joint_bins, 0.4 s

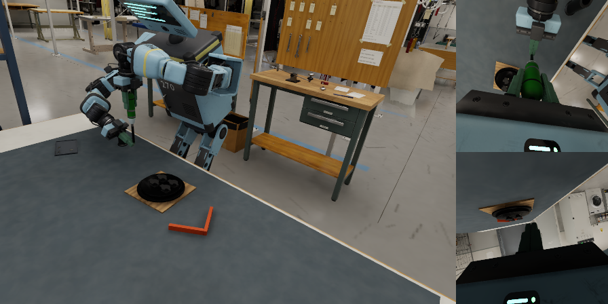R joints 77 25 -71 92 106 -51 120, 440 71 871, -21 85 -48, -97 -24 0, 0. L joints 124 27 -83 107 101 -98 2, 438 80 1050, -1 1 -100, -98 -18 1, 33. Torso joints 425. Base. Camera 1126 1044 1466, -74 -49 -47, -59 80 10

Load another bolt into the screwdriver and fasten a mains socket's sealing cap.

125 127 128 125 129 128 125 0 128 129 122 127 128 133 219 0 132 128 128 128
